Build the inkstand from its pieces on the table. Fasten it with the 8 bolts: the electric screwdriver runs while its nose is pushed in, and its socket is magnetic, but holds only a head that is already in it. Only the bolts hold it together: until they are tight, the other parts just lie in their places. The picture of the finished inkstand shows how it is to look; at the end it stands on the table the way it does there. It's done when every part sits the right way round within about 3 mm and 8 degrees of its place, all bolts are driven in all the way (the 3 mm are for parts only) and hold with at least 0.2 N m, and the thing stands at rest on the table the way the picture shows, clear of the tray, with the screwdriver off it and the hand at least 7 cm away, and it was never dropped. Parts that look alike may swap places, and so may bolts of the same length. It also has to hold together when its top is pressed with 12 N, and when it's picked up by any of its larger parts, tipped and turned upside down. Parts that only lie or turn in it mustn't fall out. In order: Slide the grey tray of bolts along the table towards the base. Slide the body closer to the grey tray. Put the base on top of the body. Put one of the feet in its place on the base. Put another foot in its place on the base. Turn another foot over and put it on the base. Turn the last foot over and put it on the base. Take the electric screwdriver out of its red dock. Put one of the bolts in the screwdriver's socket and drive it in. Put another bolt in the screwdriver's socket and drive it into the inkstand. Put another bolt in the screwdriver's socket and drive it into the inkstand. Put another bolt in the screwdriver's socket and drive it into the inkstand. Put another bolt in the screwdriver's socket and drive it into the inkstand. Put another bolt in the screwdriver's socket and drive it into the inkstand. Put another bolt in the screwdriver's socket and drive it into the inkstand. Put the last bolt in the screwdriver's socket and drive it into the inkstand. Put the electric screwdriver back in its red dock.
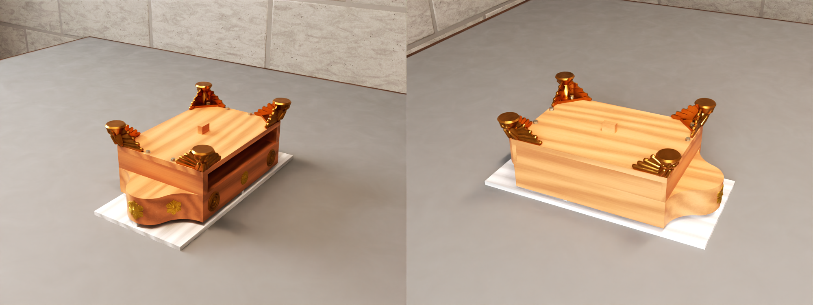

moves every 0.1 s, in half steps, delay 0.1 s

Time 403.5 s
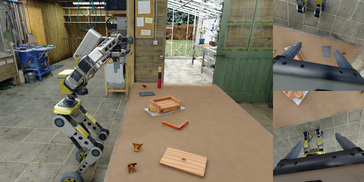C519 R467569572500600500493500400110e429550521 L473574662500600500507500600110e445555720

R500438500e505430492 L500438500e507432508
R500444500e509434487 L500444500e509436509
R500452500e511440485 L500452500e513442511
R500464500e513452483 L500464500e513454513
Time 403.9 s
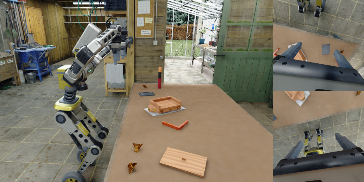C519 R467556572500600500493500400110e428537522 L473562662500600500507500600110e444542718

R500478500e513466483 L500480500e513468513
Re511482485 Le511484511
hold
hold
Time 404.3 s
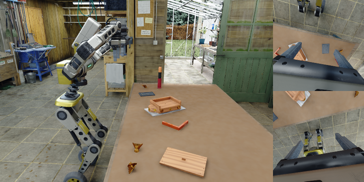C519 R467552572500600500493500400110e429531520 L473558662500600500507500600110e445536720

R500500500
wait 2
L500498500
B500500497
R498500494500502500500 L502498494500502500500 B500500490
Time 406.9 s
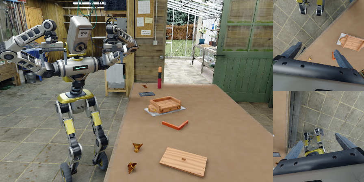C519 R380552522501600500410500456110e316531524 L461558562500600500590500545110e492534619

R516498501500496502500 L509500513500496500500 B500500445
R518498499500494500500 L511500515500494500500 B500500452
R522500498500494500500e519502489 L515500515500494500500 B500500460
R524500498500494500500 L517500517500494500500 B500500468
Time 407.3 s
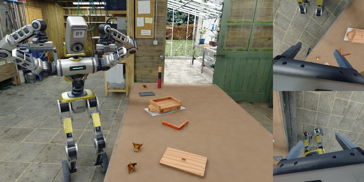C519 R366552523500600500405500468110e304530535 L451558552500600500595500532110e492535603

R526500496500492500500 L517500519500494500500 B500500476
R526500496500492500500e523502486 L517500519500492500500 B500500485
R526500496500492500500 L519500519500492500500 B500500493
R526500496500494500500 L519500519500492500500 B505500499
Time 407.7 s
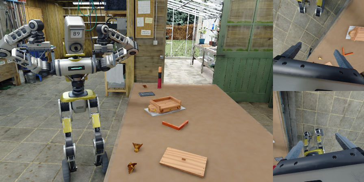C519 R364552523500600500405500470110e302531538 L450558550500600500595500530110e493536598

R522500498500494500500 L517498515500494500500 B515500501
R516502497 L511500507 B528500500
B539500499
B548500500
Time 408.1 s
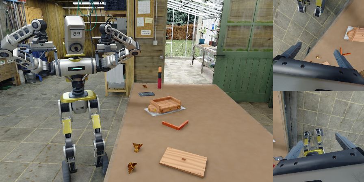C519 R370552518500600500406500466110e308530531 L455557548500600500594500534110e497536596

R502500498 L502500500 B555500500
R502500498 B561500500
L502502498 B565500500
B566500500
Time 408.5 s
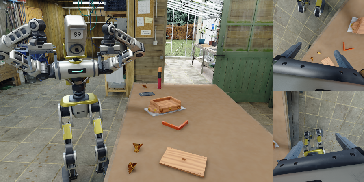C519 R380552492500600500406500466110e318530502 L464558523500600500594500534110e507537567

B564500500
L500500500500498500500 B560500500
B555500500
B548500500
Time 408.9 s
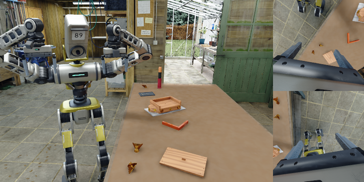C519 R388552469500600500406500466110e325530482 L473558500500600500594500534110e514537548

L498498502 B539500500
B528500500
B517500500
B506500501
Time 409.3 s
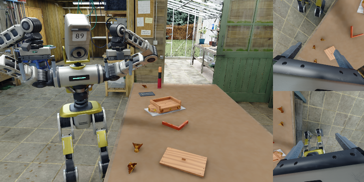C519 R394552452500600500406500466110e331530466 L479558483500600500594500534110e520536531

R502498502498498500500 L502500504e503494508 B500500506
R508498501498496500500 L507500510500498500500 B499500514
R518500501500494500500 L513500515500496500500 B501500523
R526502496502494500500 L517500517500494500500 B502500531
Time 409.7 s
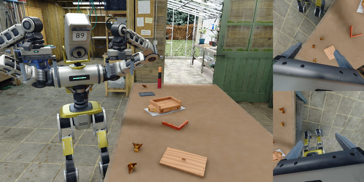C519 R397552451500600500407500463110e334529463 L481558484501600500593499537110e522536533

R528500498500494500500 L515500519500492500500e508498527 B502500539
R526500502500492500500 L516500523500492500500 B502500547
R526500504500492500500 L514500523500492500500 B502500554
R526500502500494500500 L513500519500492500500e504500528 B502500561
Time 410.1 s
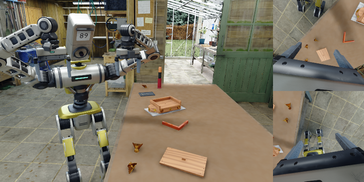C519 R414552450500600500414500448110e350529454 L491558497501600500586499552110e525536551

R522500502500494500500 L511500519500494500500 B502500566
R518500505500494498500 L507498519500496500500 B502500571
R516500505500494498500 L505500516500496500500e500498520 B503500575
R514500505500496500500 L505500514500494500500 B503500579
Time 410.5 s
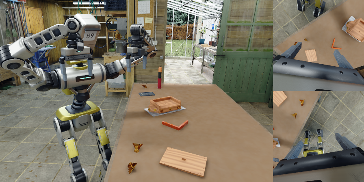C519 R439552455500600500429500429110e375528445 L502558519500600500571500571110e523537579

R512500505 L505500514 B503500581
R508500505498498500500 L503500512500498500500 B503501582
R504500504 B503501582
R502500502500498500500 L500498502 B503500582
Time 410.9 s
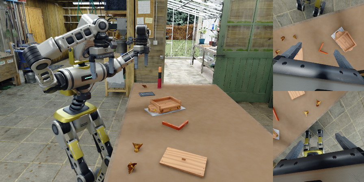C519 R464552466500600500451500413110e404528441 L508558545500600500549500587110e512537608

L498500500 B502500580
R496500498 L498500496 B502500578
R494500496500502500500 L500500496 B502500574
R493500492 L501500492500502500500 B503500570
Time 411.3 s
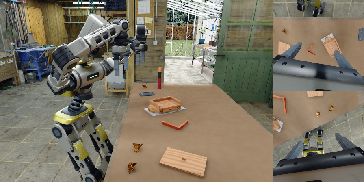C519 R484552482500600500474500403110e432528443 L507558569500600500526500596110e496537631

R493500488500504500500 L503500488500504500500 B503500565
R493500488500504500500 L505500486500504500500 B502500560
R491500487500504500500 L505500484500504500500 B501500553
R489498485500506498500 L507500481500506500500 B501500545
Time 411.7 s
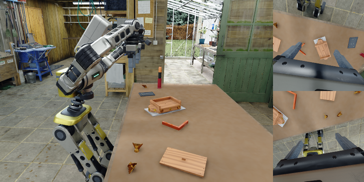C519 R496552496500600500491500400110e452528447 L503558585500600500509500600110e480536645

R489500481500508498500 L508500479500506500500e519502483 B502500537
R488500479500506500500 L510500479500506500500 B501500530
R488500477500506502500 L510500479500508500500 B501500522
R486500477500508500500 L510498477500508500500e521500480 B500500513
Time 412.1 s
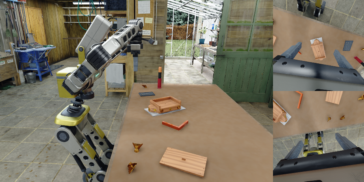C519 R500552502500600500498500400110e462529450 L501558592500600500501500600110e472536650

R488500475502508500500 L512498473500508500500
R490502477500508500500 L512502475500506500500
R491500483500506500500 L507500481500506500500
R493500492 L503500492
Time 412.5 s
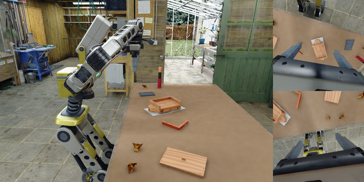C519 R498552499500600500495500400110e461530447 L502558589500600500505500600110e474535647

R498500496 L502500496
hold
hold
hold
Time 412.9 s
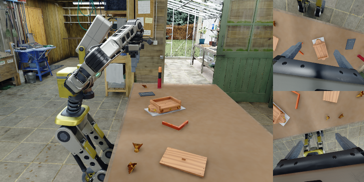C519 R497552498500600500494500400110e460531445 L503558588500600500506500600110e474535646

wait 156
L500502502
L503512514e489502513
L508526531500498500500e476502528
L512544553500496500500e461506543
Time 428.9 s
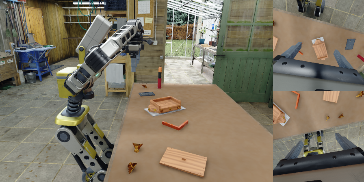C519 R497552498500600500494500400110e460531445 L503561591500600500506500600110e472535648

L513558569500494500500e454516552
L516566579500494500500
L518568581500494500500
L518570581500494500500e467550547
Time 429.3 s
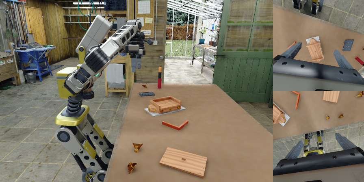C519 R497552498500600500494500400110e460531445 L506572605500600500502500600110e465540657

L518570579500494500500
L518570579500494500500
L518570581502494500500
L518570581502492500500
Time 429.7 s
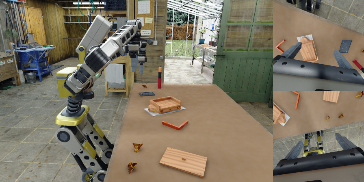C519 R497552498500600500494500400110e460531445 L510588622499600500497500600110e458551666

L518568579500492498500
L518568579500494498500
L518570581502494500500
L518570581502494500500
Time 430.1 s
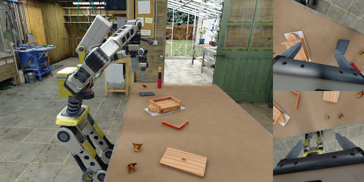C519 R497552498500600500494500400110e460531445 L514603640500600500492500600110e451560672

L518570581500494500500
L516568583500494498500
L516568583502494498500
L518568579502494500500
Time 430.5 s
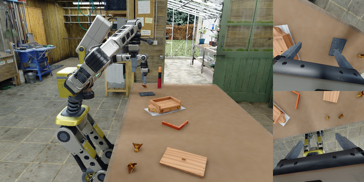C519 R497552498500600500494500400110e460531445 L517618657500600500488500599110e448566674

L518568579500492500500
L518568581500492498500e516502495
L518568581500494498500
L520566579502494498500
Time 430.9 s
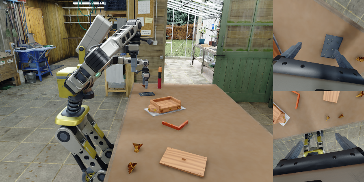C519 R497552498500600500494500400110e460531445 L521633675500600500483500598110e449568673

L518566575502494500500
L515558567500494500500
L514548555500496498500
L513532537
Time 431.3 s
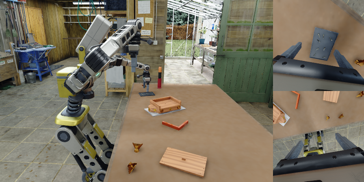C519 R497552498500600500494500400110e460531445 L524647691499600500478500598110e457571670

L508520523502498500500
hold
L502502502
L502500500500500498500
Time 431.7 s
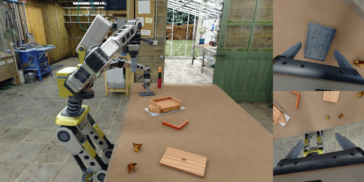C519 R497552498500600500494500400110e460531445 L525650695499600500478499597110e463574667

hold
hold
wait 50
L500508500
L500518500
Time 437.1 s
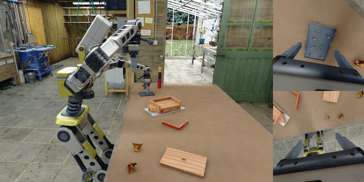C519 R497552498500600500494500400110e460531445 L525650695500600500478500597110e462574667

L504528500500502500500
L504534500
L504530498
L502522500500502500500
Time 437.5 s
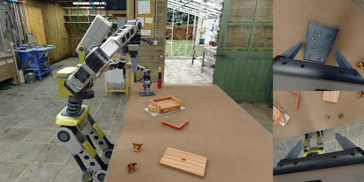C519 R497552498500600500494500400110e460531445 L526656695500600500478500598110e465576666

L502512500
L500506502
hold
L500500500
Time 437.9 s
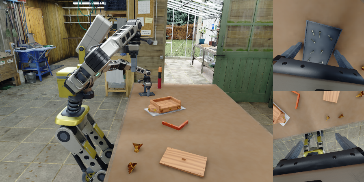C519 R497552498500600500494500400110e460531445 L526659695500600500479500598110e466578665

L500500500500500500470
hold
hold
hold
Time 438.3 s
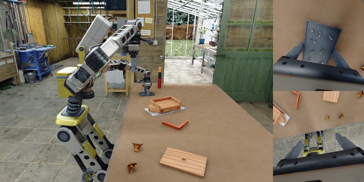C519 R497552498500600500494500400110e460531445 L526659695500600500479500598095e466578665

hold
hold
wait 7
L498498498
L498496494
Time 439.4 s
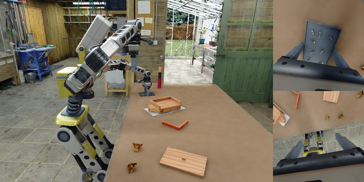C519 R497552498500600500494500400110e460531445 L526659695500600500479500598096e466578665

L493494488
L491492483500502500500
L488492477500504500500
L486490471e479480514
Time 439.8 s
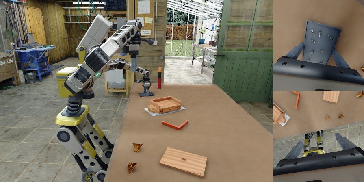C519 R497552498500600500494500400110e460531445 L524659692500600500480500598096e462576667

Re500500500 L484490469500504500500
L484492469500504500500e475486514
L482488469
L481484465498504500500
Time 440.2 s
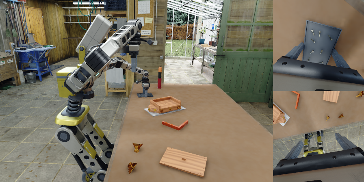C519 R497552498500600500494500400110e460531445 L521659686500600500482499598096e458574670

L480490467
L481492467500504500500
L481492465500504500500
L477492458500506500500
